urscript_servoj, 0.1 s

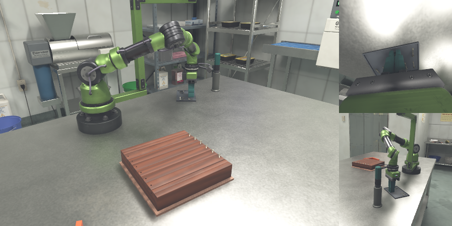R joints -49 66 66 89 -87 82 -122, 10 481 16, 0 0 -100, 73 -69 0, 6. Camera 847 -312 432, -72 56 -41, 62 78 -2
servoj([-0.8535, 1.1480, 1.1571, 1.5516, -1.5143, 1.4246, -2.1362])
rq_move(239)

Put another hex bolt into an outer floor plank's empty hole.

servoj([-0.8528, 1.1440, 1.1588, 1.5512, -1.5115, 1.4278, -2.1390])
rq_move(255)
